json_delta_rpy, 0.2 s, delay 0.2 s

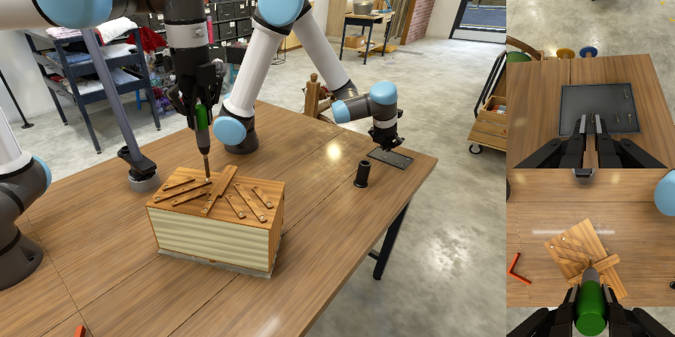R 360 27 358, 1 0 -100, 0 100 0, 31. L 552 708 63, 3 49 -87, 100 -7 -1, 10. Camera 854 -306 619, -58 58 -57, 72 70 -3

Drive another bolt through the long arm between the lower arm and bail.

{"right": {"grip": 0.25}, "left": {"position": {"x": -0.4, "y": -0.3, "z": -2.9}}}
